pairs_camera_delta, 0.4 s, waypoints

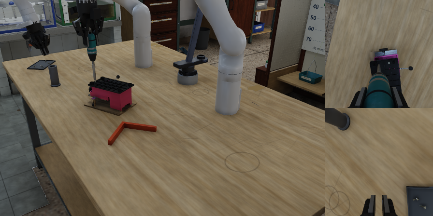R -618 -302 1627, 29 89 34, -92 16 35, 10. L -276 -266 1195, 0 89 45, 63 -35 70, 36. Camera 586, 0 -89 -46

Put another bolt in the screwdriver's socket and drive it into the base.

R: position x=-85 y=+19 z=+84 rotation rx=+12.9 ry=+11.5 rz=+20.6 | L: position x=+0 y=-1 z=+0 grip=-10
